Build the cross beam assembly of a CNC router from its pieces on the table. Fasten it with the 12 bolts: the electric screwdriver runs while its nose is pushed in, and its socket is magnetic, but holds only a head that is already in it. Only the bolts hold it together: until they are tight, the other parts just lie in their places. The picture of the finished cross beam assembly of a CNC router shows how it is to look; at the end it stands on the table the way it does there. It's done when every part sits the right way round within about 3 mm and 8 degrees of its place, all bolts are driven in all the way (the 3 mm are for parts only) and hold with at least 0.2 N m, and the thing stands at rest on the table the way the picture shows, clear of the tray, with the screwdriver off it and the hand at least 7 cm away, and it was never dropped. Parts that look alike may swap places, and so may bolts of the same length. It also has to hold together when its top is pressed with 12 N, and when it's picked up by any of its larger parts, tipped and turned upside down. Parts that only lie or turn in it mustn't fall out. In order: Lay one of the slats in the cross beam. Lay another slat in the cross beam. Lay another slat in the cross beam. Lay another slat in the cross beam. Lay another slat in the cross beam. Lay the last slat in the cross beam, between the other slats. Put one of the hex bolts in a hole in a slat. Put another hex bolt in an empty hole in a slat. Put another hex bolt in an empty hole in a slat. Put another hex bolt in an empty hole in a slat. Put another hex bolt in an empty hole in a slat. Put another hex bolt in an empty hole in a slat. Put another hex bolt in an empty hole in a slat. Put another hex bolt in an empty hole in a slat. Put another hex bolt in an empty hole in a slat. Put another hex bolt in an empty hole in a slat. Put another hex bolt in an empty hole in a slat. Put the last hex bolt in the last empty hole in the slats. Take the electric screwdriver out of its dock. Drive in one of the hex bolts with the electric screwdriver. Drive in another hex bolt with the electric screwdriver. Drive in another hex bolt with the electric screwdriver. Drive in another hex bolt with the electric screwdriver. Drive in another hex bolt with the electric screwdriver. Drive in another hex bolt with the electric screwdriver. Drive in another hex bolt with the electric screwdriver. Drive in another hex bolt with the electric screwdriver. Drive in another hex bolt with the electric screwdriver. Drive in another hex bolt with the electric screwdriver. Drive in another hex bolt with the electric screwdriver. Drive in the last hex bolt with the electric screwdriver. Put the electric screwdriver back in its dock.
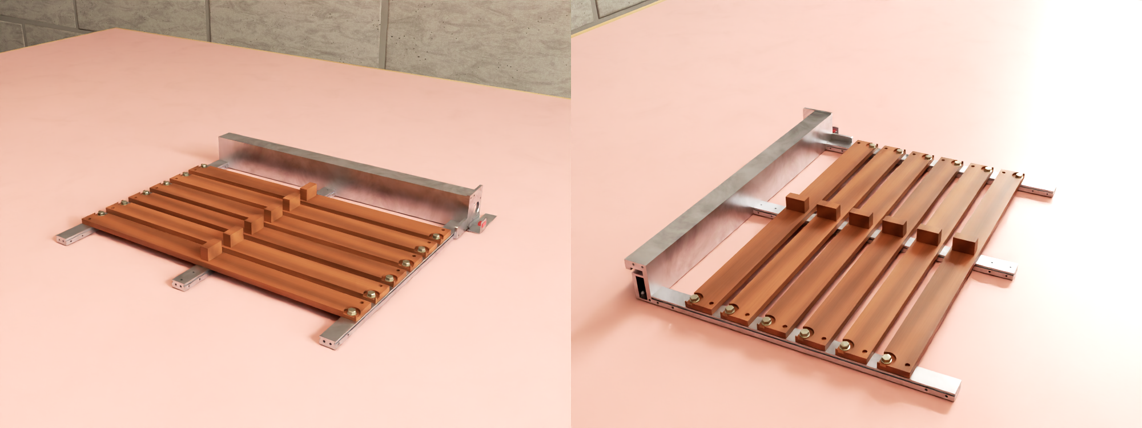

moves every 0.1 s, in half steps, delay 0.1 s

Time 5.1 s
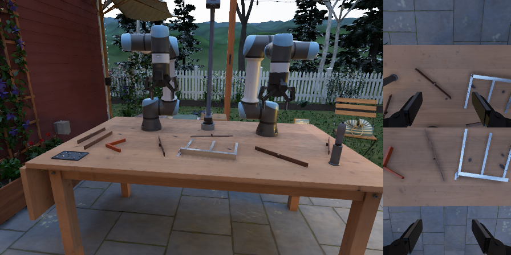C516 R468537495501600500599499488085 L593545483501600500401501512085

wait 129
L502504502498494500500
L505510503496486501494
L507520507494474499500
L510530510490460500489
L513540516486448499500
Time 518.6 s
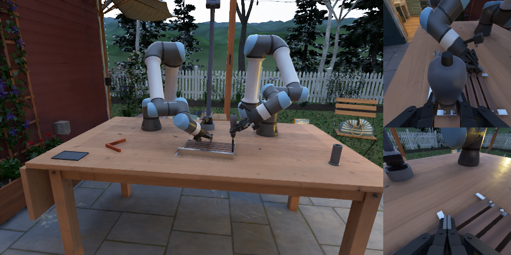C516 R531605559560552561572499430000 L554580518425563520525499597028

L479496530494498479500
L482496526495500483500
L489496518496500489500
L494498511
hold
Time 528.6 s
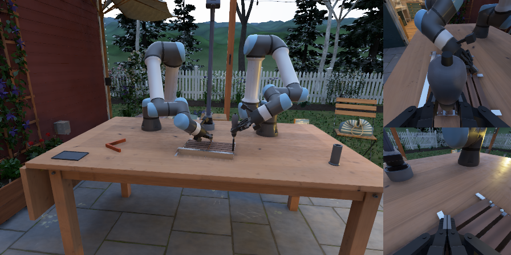C516 R531605559560552561572499430000 L557581522421558521525500597028

L486492523495500487500
L482494532494500481500
L480494534494500479500
L483496530494500481500
L488498521497500486500
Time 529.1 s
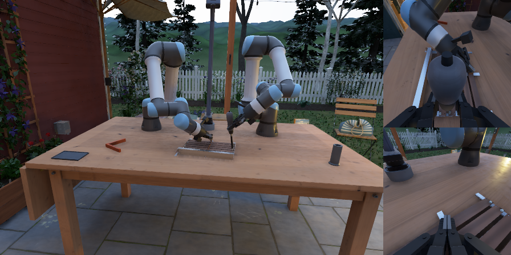C516 R531605559560552561572499430000 L553579529432571518525500597028

L494500511499500494500
hold
hold
hold
hold
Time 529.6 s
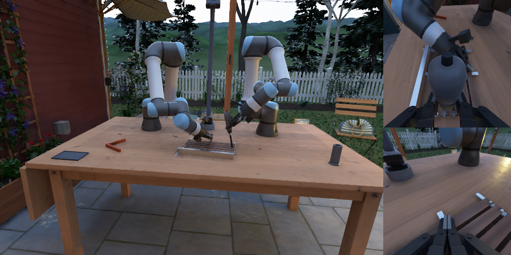C516 R531605559560552561572499430000 L552580531434573517525500597028

hold
hold
hold
hold
hold
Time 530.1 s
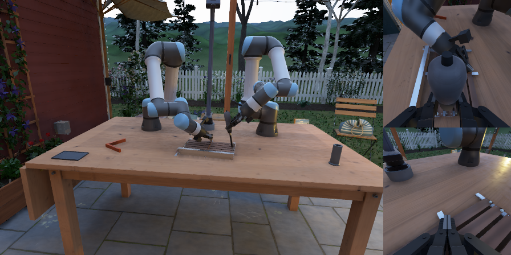C516 R531605559560552561572499430000 L552580531434573517525500597028

hold
hold
hold
hold
hold
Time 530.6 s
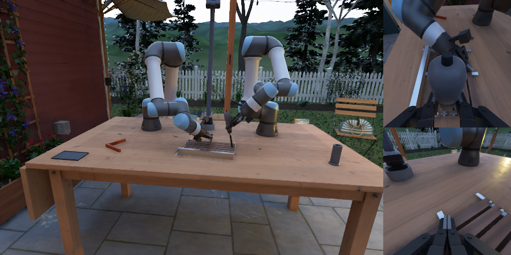C516 R531605559560552561572499430000 L552580531434573517525500597028

L500500500
L502504500
L502506500
L504508497
L504508497
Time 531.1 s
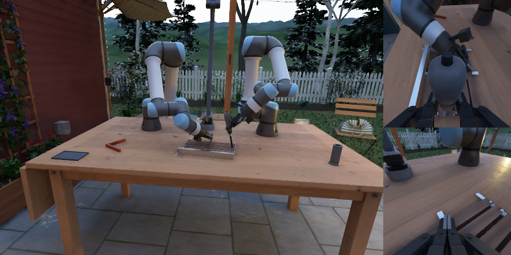C516 R531605559560552561572499430000 L552581531434573517525500597028

L502508498
L500506498
hold
L498500500
L500500500500500502500
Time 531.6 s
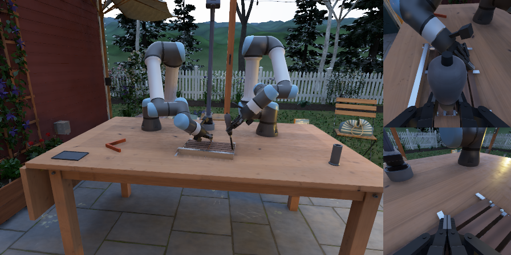C516 R531605559560552561572499430000 L552582530434573517525500597028

L507498497501500508500
L515498495503498516500
L523498494506500519500
L525498493506500519500
L523498494505500517500
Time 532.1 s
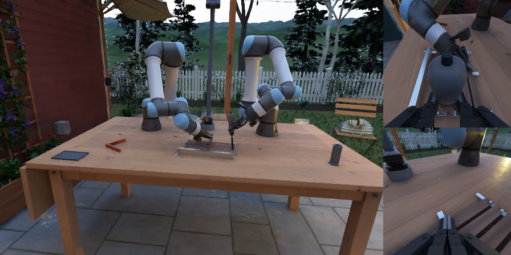C516 R531605559560552561572499430000 L557582529424563519524501597028

L517498495505500513500
L511498496503502507500
L506498497501502504500
hold
L500498500
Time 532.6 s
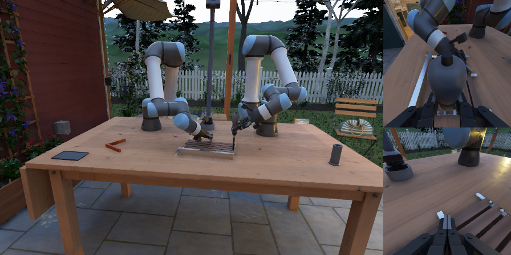C516 R531605559560552561572499430000 L559582528420557521525500597028

hold
hold
hold
hold
hold
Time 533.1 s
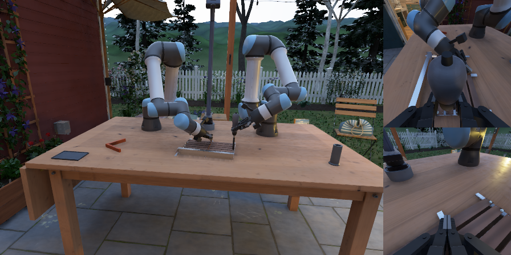C516 R531605559560552561572499430000 L559581528420557521525500597028

L500502500
L500504502
L500504502
L500506502
hold
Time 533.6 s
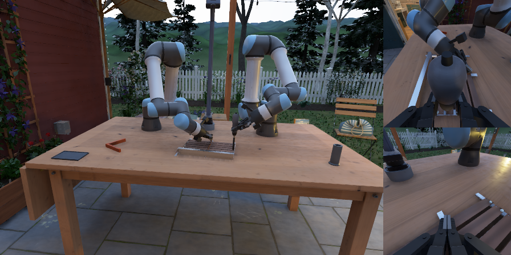C516 R531605559560552561572499430000 L559582529420557520525500597028

hold
hold
L500506500
hold
hold
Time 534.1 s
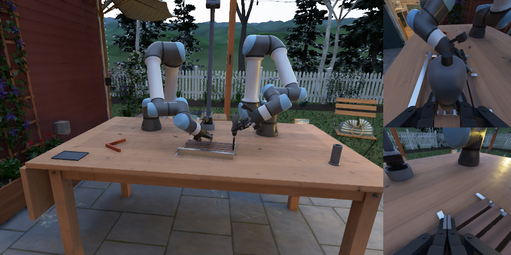C516 R531605559560552561572499430000 L559582528420556521525500597028

L500504502
hold
hold
L498506500
hold
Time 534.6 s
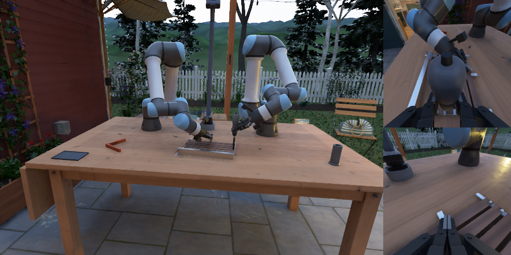C516 R531605559560552561572499430000 L559582528420557521525500597028

hold
L500504502
hold
hold
L498506500
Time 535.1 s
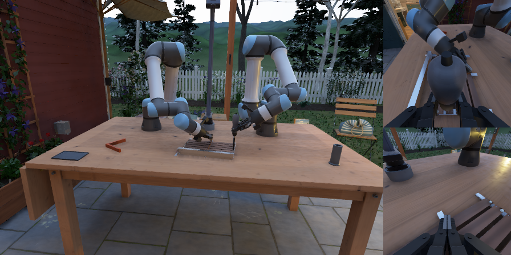C516 R531605559560552561572499430000 L560582529420557520525500597028

hold
hold
hold
hold
L500506502
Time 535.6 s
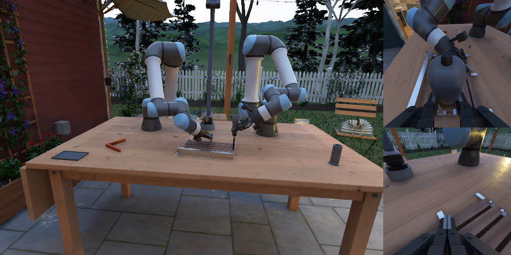C516 R531605559560552561572499430000 L559583528420557521525500597028

hold
hold
hold
hold
hold
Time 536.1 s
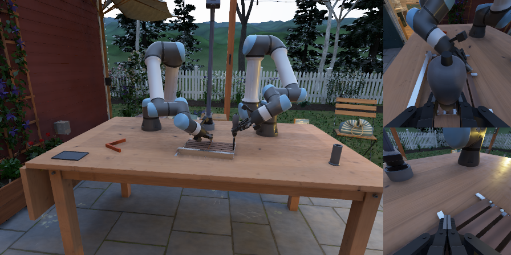C516 R531605559560552561572499430000 L560583528420557520525500597028

L498506500
hold
L500506502500500500500
hold
hold
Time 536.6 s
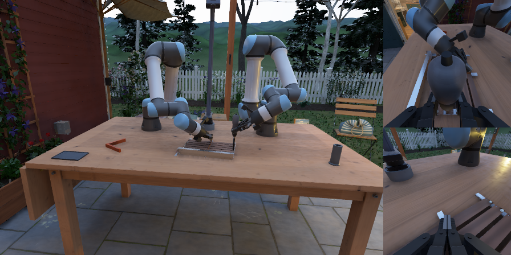C516 R531605559560552561572499430000 L560583528420557520525500597028

hold
hold
hold
hold
L498506502
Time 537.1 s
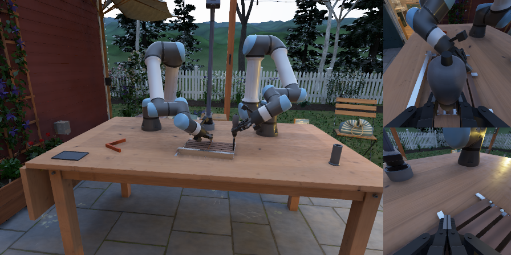C516 R531605559560552561572499430000 L560583528420557520525500597028

hold
hold
L500506500
hold
hold
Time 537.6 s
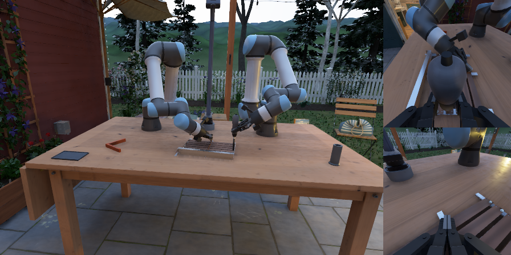C516 R531605559560552561572499430000 L559583528420557520524500597028

hold
hold
hold
hold
hold
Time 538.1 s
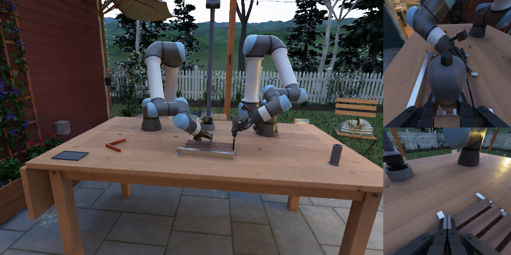C516 R531605559560552561572499430000 L559583528420557521525500597028

hold
hold
hold
hold
hold
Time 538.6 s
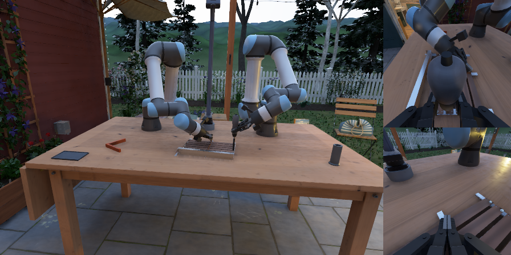C516 R531605559560552561572499430000 L559583528420557521525500597028

hold
hold
hold
hold
hold
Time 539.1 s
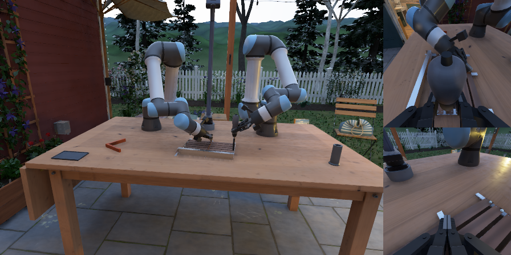C516 R531605559560552561572499430000 L559583528420557521525500597028

hold
hold
hold
hold
hold
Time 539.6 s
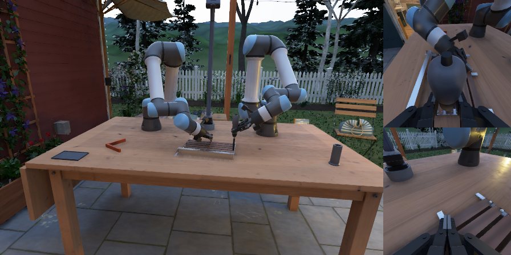C516 R531605559560552561572499430000 L559583528420557521525500597028

hold
hold
hold
hold
hold
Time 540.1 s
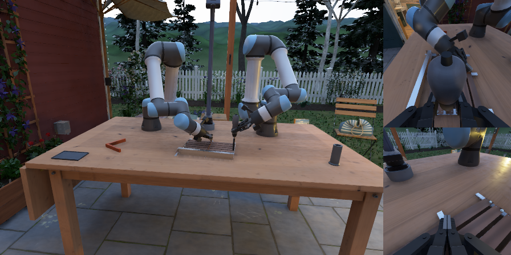C516 R531605559560552561572499430000 L559583528420557521525500597028

hold
hold
hold
hold
hold
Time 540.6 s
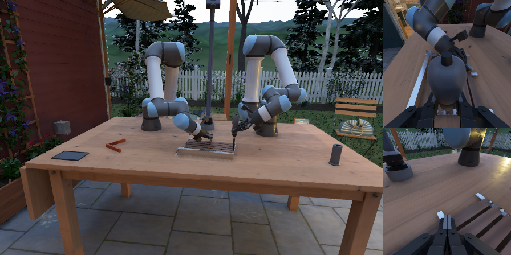C516 R531605559560552561572499430000 L559583528420557521525500597028

hold
hold
hold
hold
hold
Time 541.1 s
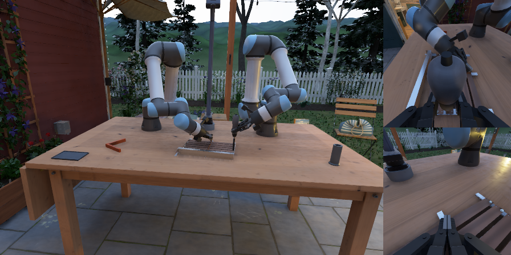C516 R531605559560552561572499430000 L559583528420557521525500597028

hold
hold
hold
hold
hold
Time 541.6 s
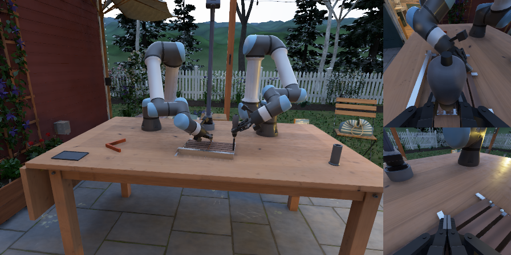C516 R531605559560552561572499430000 L559583528420557521525500597028

hold
hold
hold
hold
hold
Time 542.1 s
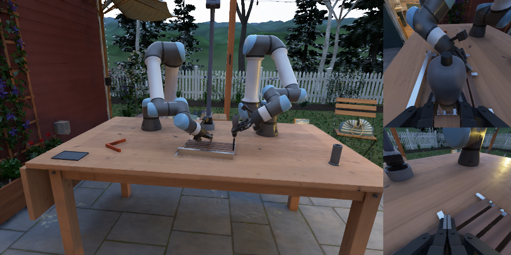C516 R531605559560552561572499430000 L559583528420557521525500597028

hold
L500502502
L500498502
L500494502
L500488502
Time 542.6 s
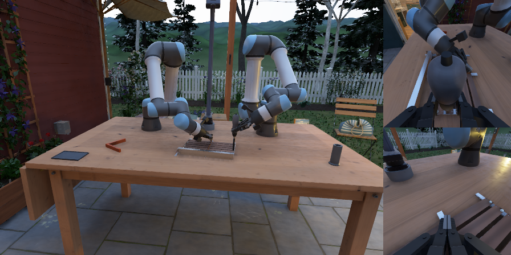C516 R531605559560552561572499430000 L560583529420557520525500597028

L498484502
L497488505500500498500
L494492511499500492500
L488492521497500486500
L483494528495500483500
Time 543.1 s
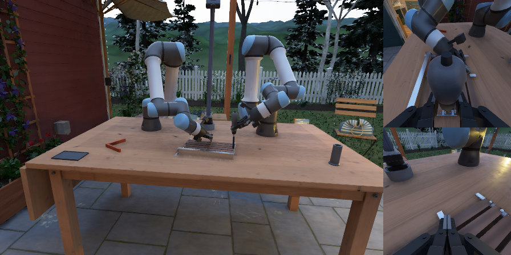C516 R531605559560552561572499430000 L558580531424561520525500597028

L480496532494500479500
L481496530494500481500
L488498521495500487500
L492500512499500492500
L497498505
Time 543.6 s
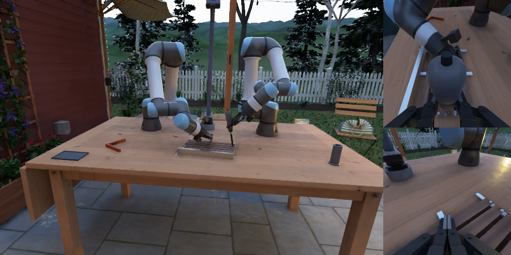C516 R531605559560552561572499430000 L554580537433573517525500597028

hold
hold
hold
hold
hold
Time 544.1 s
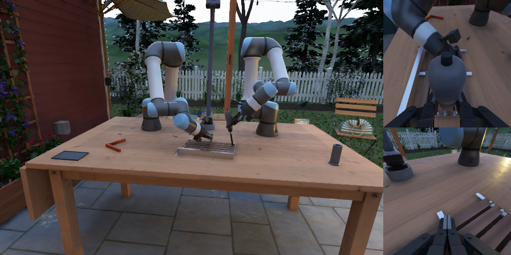C516 R531605559560552561572499430000 L554580538434573517525500597028

hold
hold
hold
hold
hold
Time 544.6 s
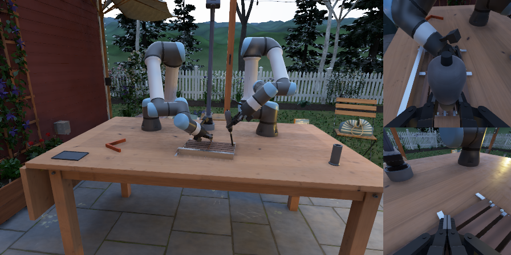C516 R531605559560552561572499430000 L554580538434573517525500597028

hold
hold
hold
L500500500
L500502500
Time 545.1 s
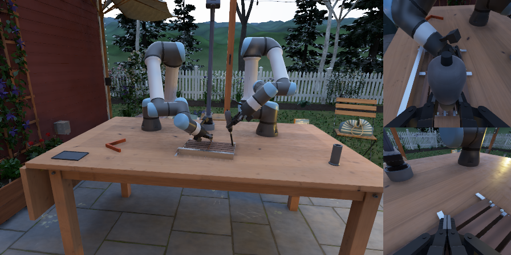C516 R531605559560552561572499430000 L554580538434573517525500597028

L502506502
L504508499
L504510497
L504508499
L502506500
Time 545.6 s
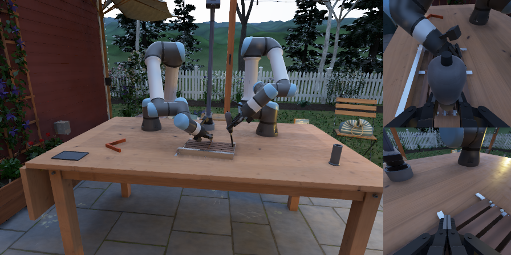C516 R531605559560552561572499430000 L555582538434573517525500597028

hold
L500502500
hold
L506500497501500504500
L515498495502500512500
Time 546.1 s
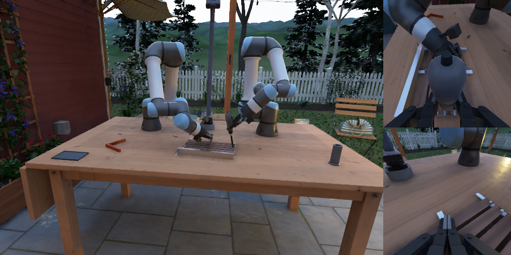C516 R531605559560552561572499430000 L555582537433572517525500597028

L521498494505500517500
L523496494506500521500
L523496494506500519500
L517498495503500516500
L514498497502500510500
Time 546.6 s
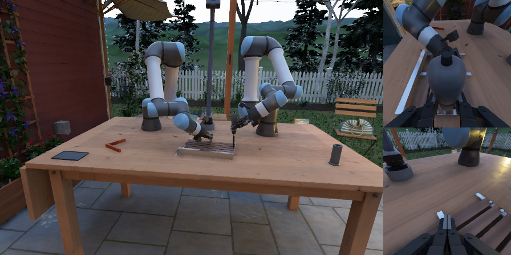C516 R531605559560552561572499430000 L561582536421559520524500597028

L508498499501500506500
hold
hold
hold
hold
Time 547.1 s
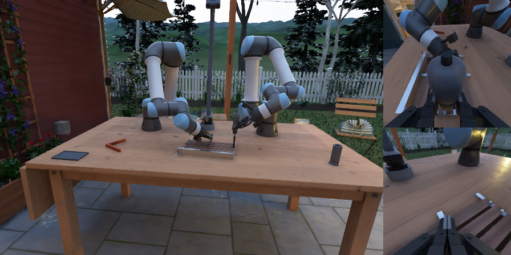C516 R531605559560552561572499430000 L561582536420557520524500597028

hold
hold
L500500500
L498502500
L498504500
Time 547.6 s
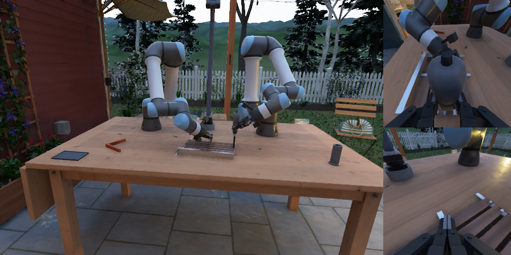C516 R531605559560552561572499430000 L561582536420557520524500597028

L498506500
hold
hold
hold
L500504500
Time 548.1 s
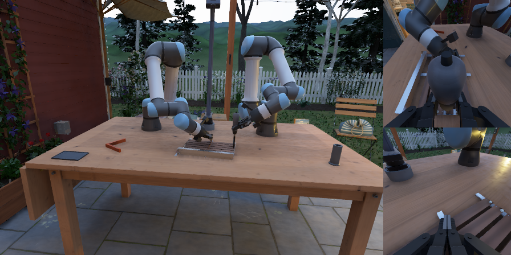C516 R531605559560552561572499430000 L561582536420557520524500597028

hold
L500506500500500500500
hold
hold
hold
